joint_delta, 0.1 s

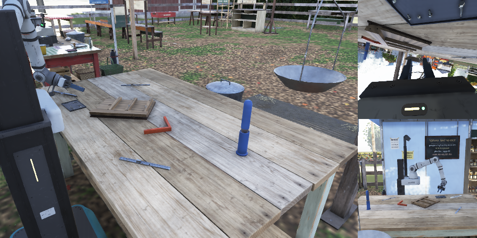R joints 21 63 102 -74 67 -35, 438 -353 100, -44 -79 -43, 89 -35 -28, 25. Torso joints 585. Base. Camera -1012 9 578, 73 -53 -44, -59 -81 0

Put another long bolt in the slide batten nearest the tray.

R466505540413483611500 B500500500
